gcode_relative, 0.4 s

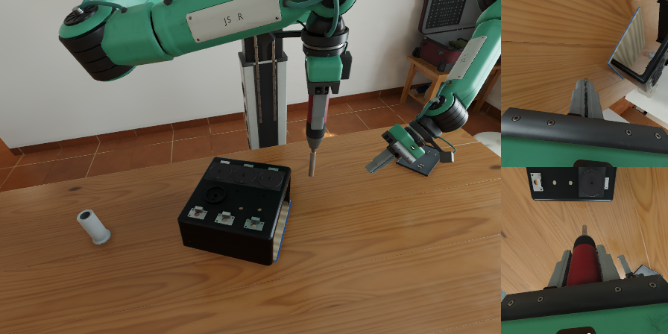R 542 -21 340, 0 0 -100, -97 26 0, 36. L 474 179 98, 0 -72 -69, 2 -69 72, 2. Camera 964 -194 624, -74 7 -67, 16 98 -8

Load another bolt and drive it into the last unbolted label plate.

T1 G91 G1 X0.0 Y0.0 Z0.0 A0.0 B0.0 C0.0 S0.4
T2 G91 G1 X19.1 Y-53.6 Z15.8 A-8.3 B-21.1 C-14.1 S0.3
